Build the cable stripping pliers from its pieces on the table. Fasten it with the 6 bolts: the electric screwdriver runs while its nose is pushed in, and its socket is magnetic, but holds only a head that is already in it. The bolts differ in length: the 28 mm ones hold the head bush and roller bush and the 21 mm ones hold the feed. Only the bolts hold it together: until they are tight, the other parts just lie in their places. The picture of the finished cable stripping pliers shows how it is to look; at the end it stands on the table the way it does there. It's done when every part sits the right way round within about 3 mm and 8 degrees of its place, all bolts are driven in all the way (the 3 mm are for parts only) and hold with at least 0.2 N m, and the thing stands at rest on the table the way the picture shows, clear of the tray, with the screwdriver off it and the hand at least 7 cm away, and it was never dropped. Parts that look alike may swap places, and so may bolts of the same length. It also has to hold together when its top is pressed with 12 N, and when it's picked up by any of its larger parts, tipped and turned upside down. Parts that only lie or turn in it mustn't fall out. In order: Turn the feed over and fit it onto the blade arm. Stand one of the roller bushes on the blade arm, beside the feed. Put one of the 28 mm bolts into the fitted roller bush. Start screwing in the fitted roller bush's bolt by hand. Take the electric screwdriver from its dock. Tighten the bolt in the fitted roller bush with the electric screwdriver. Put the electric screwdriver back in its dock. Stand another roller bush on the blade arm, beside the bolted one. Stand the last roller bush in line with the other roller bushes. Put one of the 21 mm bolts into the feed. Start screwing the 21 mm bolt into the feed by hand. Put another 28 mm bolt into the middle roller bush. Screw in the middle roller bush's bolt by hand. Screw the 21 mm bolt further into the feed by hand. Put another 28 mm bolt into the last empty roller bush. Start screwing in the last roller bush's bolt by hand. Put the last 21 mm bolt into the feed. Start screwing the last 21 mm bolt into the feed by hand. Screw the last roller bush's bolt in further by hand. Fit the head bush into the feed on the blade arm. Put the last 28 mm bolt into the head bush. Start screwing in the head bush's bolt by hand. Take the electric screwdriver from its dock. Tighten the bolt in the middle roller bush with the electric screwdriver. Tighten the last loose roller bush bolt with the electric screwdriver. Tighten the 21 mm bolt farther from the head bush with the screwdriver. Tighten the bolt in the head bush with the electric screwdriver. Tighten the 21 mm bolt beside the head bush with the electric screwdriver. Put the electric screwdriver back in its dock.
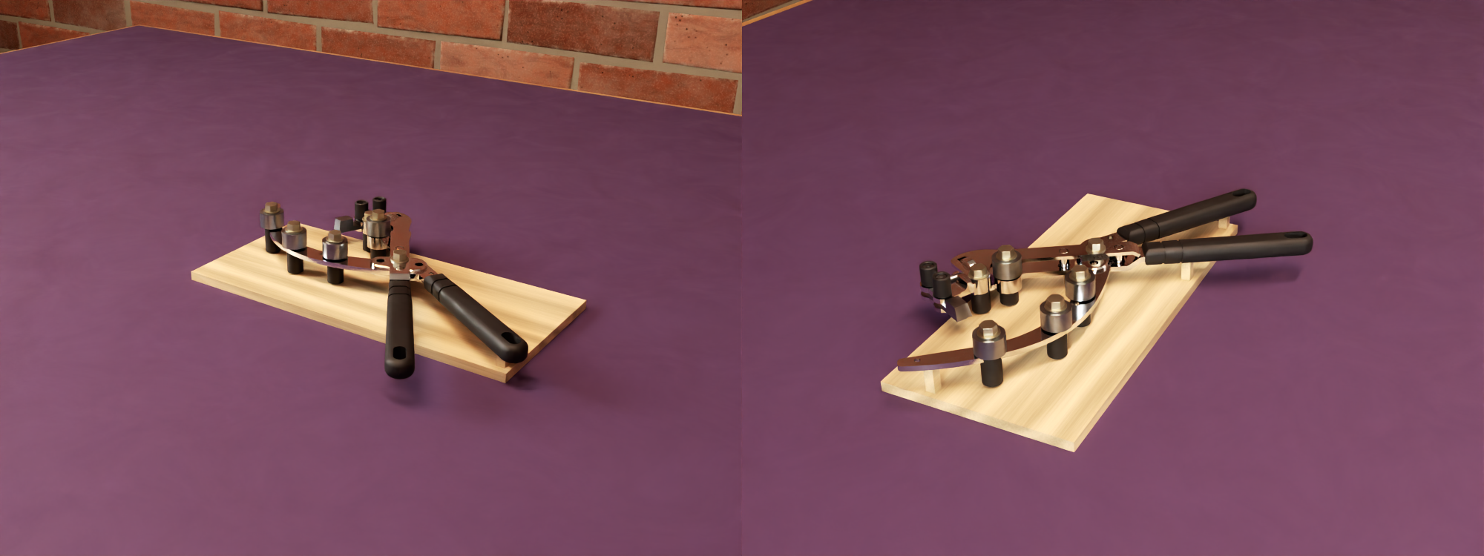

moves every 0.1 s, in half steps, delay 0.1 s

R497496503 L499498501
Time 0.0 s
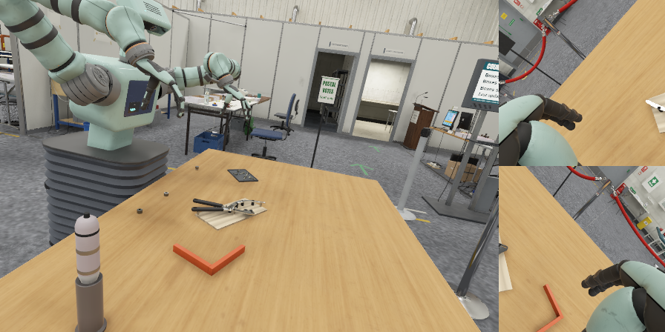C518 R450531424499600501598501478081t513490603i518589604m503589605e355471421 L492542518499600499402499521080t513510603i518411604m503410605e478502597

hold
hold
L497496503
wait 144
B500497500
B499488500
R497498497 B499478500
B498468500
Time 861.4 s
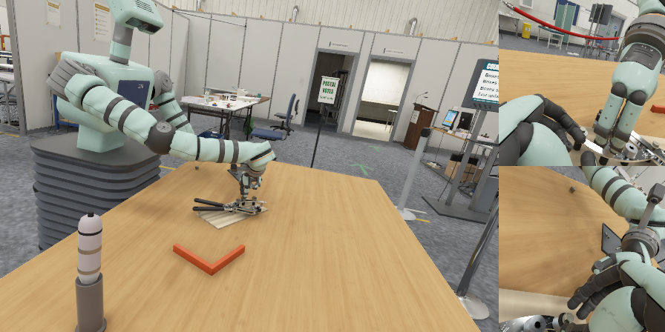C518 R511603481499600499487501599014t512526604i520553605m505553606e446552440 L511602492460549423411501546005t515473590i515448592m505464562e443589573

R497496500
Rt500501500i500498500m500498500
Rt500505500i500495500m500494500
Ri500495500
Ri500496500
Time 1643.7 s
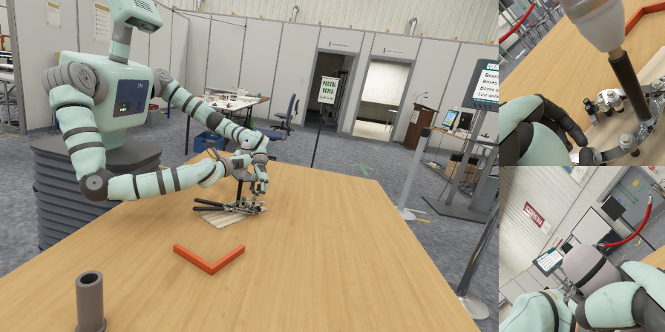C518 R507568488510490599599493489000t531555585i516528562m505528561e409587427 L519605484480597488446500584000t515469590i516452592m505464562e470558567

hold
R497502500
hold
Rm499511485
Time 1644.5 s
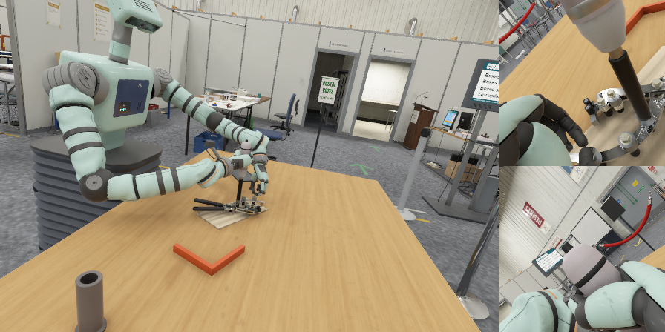C518 R507568488510490599599493489000t531555585i516528562m504528561e409587427 L519605484480597488446500584000t515469590i516452592m505464562e470558566

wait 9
Rm500511485
hold
L499498501
R499498501t498508496 L499502501
R500496500 L499504501
R499494499 L497506500
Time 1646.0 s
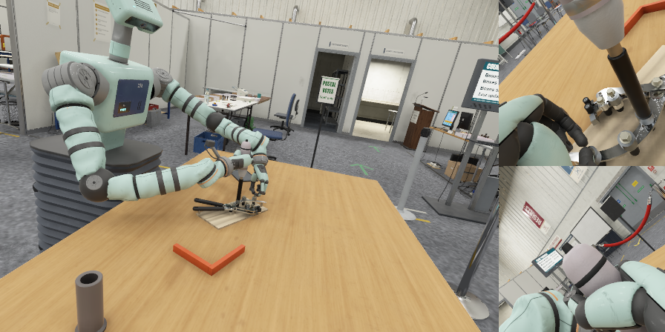C518 R507568488510490599599493489000t531555586i516528562m504528561e409587427 L519606484480597488446500584000t515469590i516452592m505464562e469559566

R497492500 L497504500
R497490500 L500500500
R497486500
R497480503 Lt500499500
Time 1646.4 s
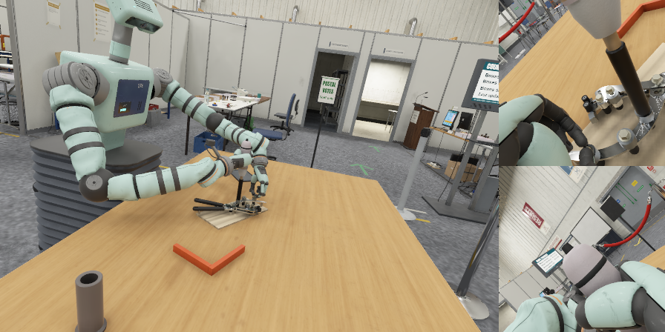C518 R507566487510488599599493489000t531554586i516528562m504528561e409587426 L520607483480597488446500584000t514470591i516453591m505464562e469559566

R497476500t497508494m501512485 L496498502
R496474496 Li499499501
R490480485e498488479 L496494502
R482488470 L497490500t500499500
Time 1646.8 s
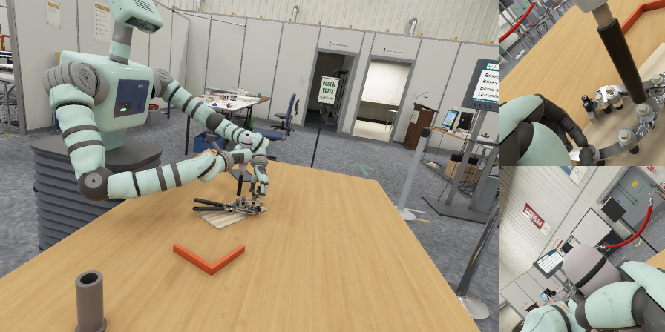C518 R506562486511488599599493489000t531555585i516528562m505528561e410584422 L519607484480597488446500584000t515469591i515453592m505464562e469559566

R476494461 L497488500
R473500461
R481500477 L497492503
R491504492
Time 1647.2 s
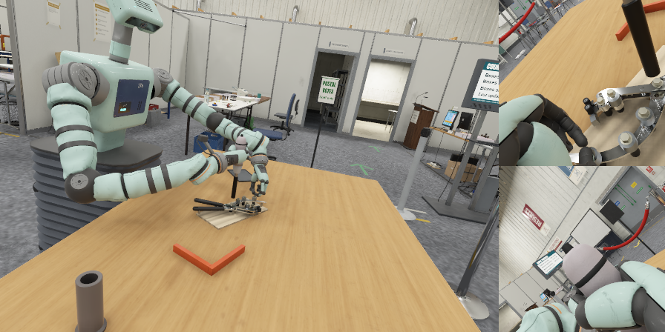C518 R501563478511488599599493489000t531555585i516528562m505528561e404585418 L519605483480597488446500584000t515468591i515452592m505464562e470558567

hold
Rm500512485 L499498501
hold
hold
hold
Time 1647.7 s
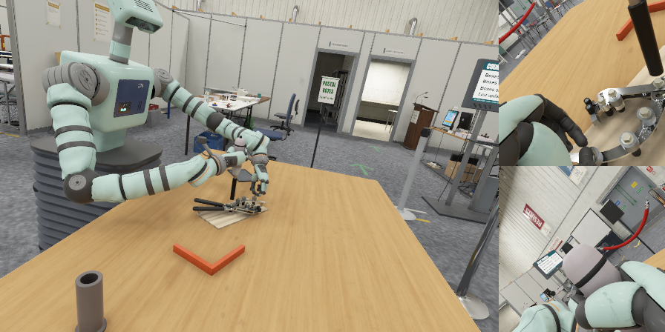C518 R501563478510488599599493489000t531555585i516528562m505528561e404585419 L519605483480597488446500584000t515468591i515452592m505464562e470558566

Rm499512485
hold
hold
hold
hold
hold
hold
hold
Rm501512485
hold
hold
hold
hold
hold
hold
hold
hold
hold
hold
hold
Rm500512485
hold
hold
hold
hold
hold
hold
Rm499512485
hold
hold
hold
hold
hold
Rm500512485
Ri502508481
Rm501512485
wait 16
Rm499512485
hold
hold
hold
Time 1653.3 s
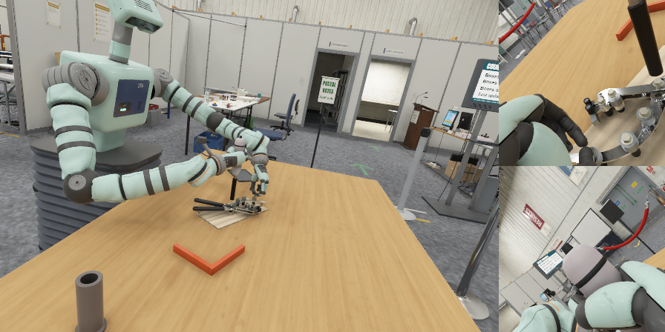C518 R501563478510488599599493489000t531555586i516528562m504528561e404585419 L520605483480597488446500584000t515468591i515452592m505464562e470558566

hold
hold
Rm500512485
hold
Rm501512485
hold
hold
hold
hold
hold
hold
hold
Ri501508481
hold
hold
hold
Rm500512485
hold
Rt498507496
hold
hold
hold
hold
Ri502508481m499512485
hold
hold
hold
hold
Rm500512485
hold
hold
Rm501512485
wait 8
Rm500512485
hold
Ri501508481
hold
hold
R499498501
R499500501m499512485
R499504501
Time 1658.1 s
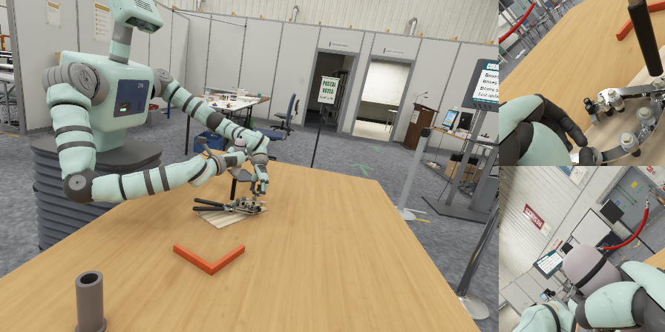C518 R502564478510488599599493489000t531555586i516528562m505528561e404585419 L520605483480597488446500584000t515468591i515452592m505464562e470558566

R499508501
R497506503
R497502503
R499502501m500512485
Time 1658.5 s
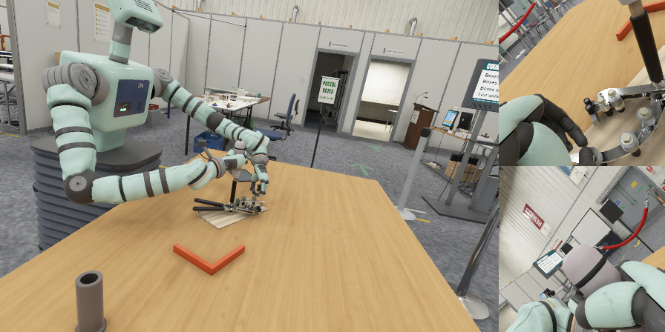C518 R502566478510488599599493489000t531555586i516528562m504528561e403587421 L520605483480597488446500584000t515468591i515452592m505464562e470558566

R499500501
R499500501i502508481m501512485
R499500501
R499502501
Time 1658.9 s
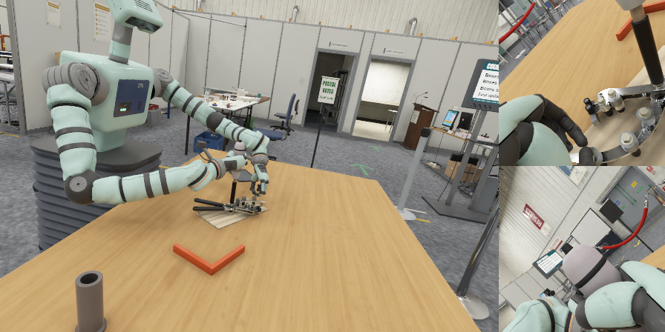C518 R502567478510488599599493489000t531555586i516528562m505528561e403587421 L519605483480597488446500584000t515468591i515452592m505464562e470558566

hold
R499502501
R499502501
R499504501
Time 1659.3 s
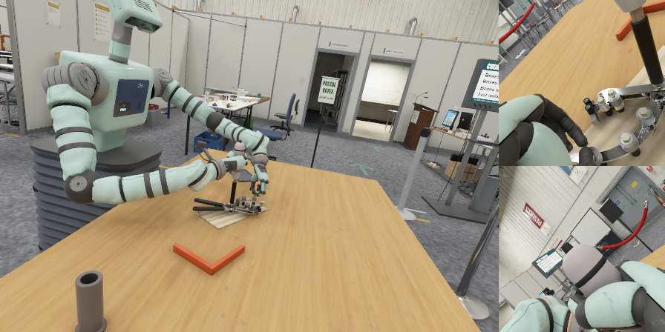C518 R502567478510489599599493489000t531555586i516528562m505528561e403587421 L519605484480597488446500584000t515468591i515452592m505464562e470558566

hold
R499500501
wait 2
Rm499512485
Ri501508481
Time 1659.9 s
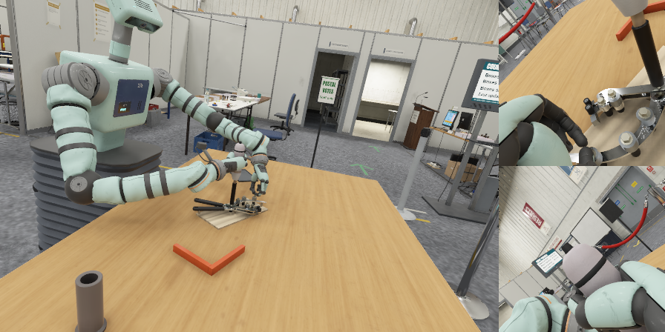C518 R502568478510489599599493489000t531555586i516528562m505528561e403587422 L519605483480597488446500584000t515468591i515452592m505464562e470558566

hold
hold
hold
hold
hold
Rm500512485
hold
hold
hold
hold
hold
hold
Rm501512485
hold
hold
hold
hold
hold
Rm500512485
hold
hold
hold
Rm499512485
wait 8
Ri502508481m500512485
hold
hold
hold
hold
hold
Rm501512485
hold
R497500500
R497502500
Ri501508481
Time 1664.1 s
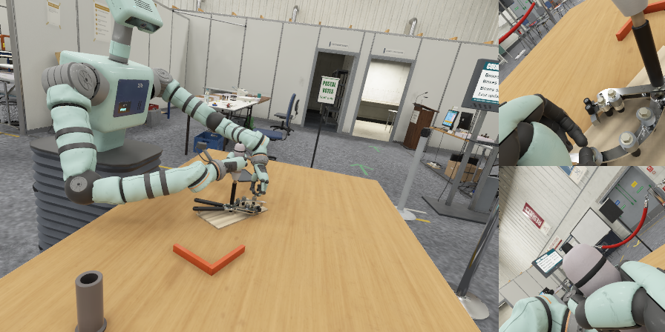C518 R502568478510489599599493489000t531555586i517528562m505528561e403587422 L519605483480597488446500584000t515468591i515452592m505464562e470558566

R499502501
Rm500512485
R499502499
Rm499512485
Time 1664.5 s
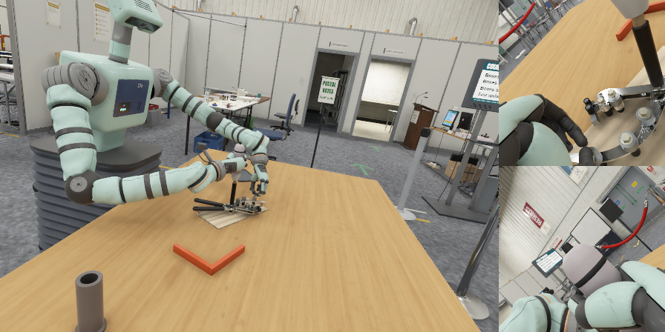C518 R502568478510489599599493489000t531555586i516528562m505528561e403587422 L519605484480597488446500584000t515468591i515452592m505464562e470558566

R499502501
hold
R499502501
hold
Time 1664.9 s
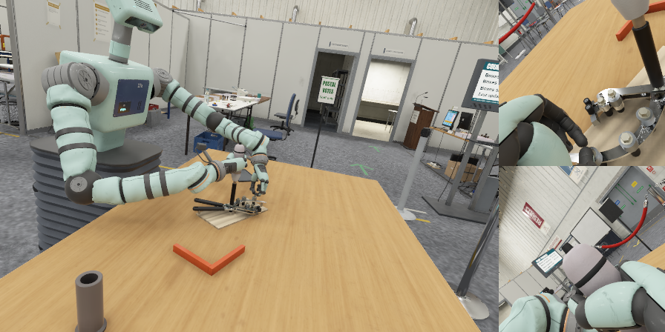C518 R502569478510489599599493489000t531555586i516528562m504528561e403587422 L519605484480597488446500584000t515468591i515452592m505464562e470558566

hold
hold
R497502500
hold
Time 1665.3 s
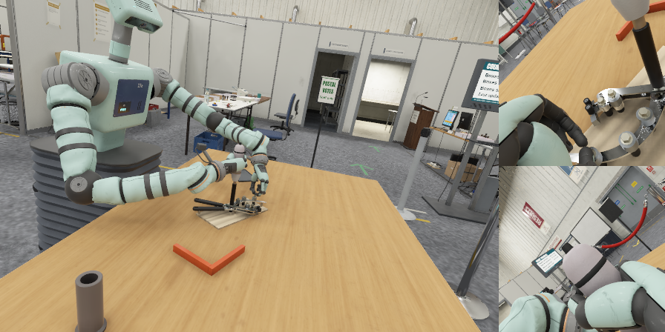C518 R502569478510489599599493489000t531555586i516528562m504528561e403588422 L519605483480597488446500584000t515468591i515452592m505464562e470558566

hold
hold
hold
R499502501
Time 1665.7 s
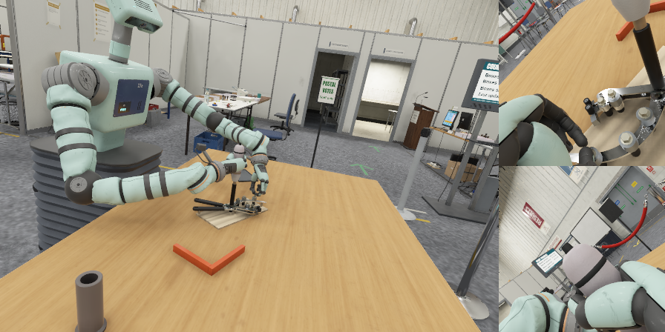C518 R502569478510489599599493489000t531555586i516528562m504528561e403588422 L519605484480597488446500584000t515468591i515452592m505464562e470558566

hold
hold
R499502499
hold
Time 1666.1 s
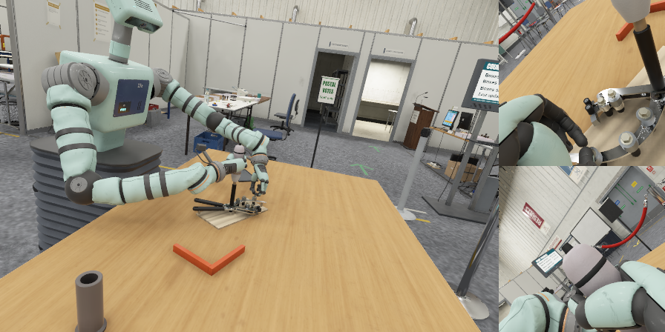C518 R502569478510489599599493489000t531555586i516528562m504528561e403588422 L519605484480597488446500584000t515468591i515452592m505464562e470558566

R499502501
hold
Rm500512486
hold
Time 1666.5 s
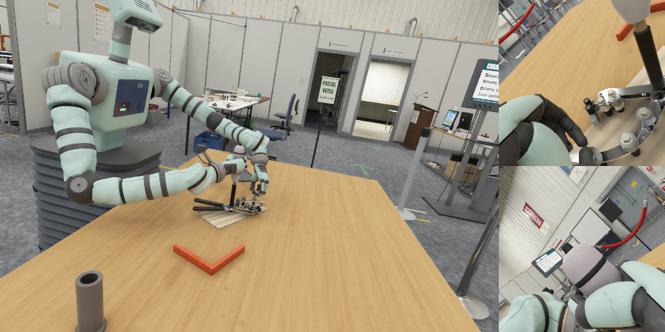C518 R502569478510489599599493489000t531555586i516528562m504527561e403588423 L519605484480597488446500584000t515468591i515452592m505464562e470558566

R499502501
R499504501
hold
hold
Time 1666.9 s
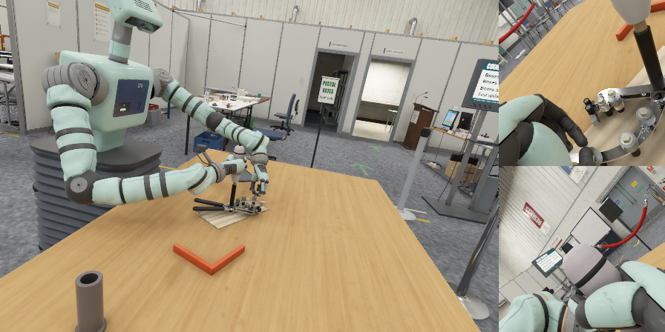C518 R502570478510489599599493489000t531555586i516528562m504528561e403588423 L519605484480597488446500584000t515468591i515452592m505464562e470558566

hold
hold
R499504501
Rm501511485
R497502500
hold
hold
R499502501
Rm500511485
hold
Rm499511485
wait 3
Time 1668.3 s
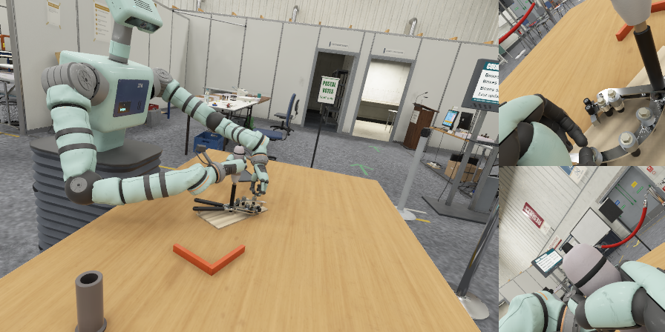C518 R502570478510490599599493489000t531555586i516528562m504528561e403588423 L519605484480597488446500584000t515468591i515452592m505464562e470558566

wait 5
L499498501
R497500500 L499500501
R497498500 L499504501
R499496501 L499506501
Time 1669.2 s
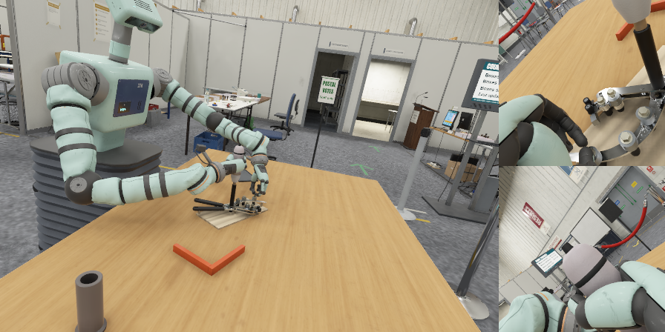C518 R502570478510490599599493489000t531555586i516528562m504528561e402588423 L519606484480597488446500584000t515468591i515452592m505464562e469558566

R499492501 L499504501
R499490501 L499502501
R499488501m500511484
R499480501t497507496
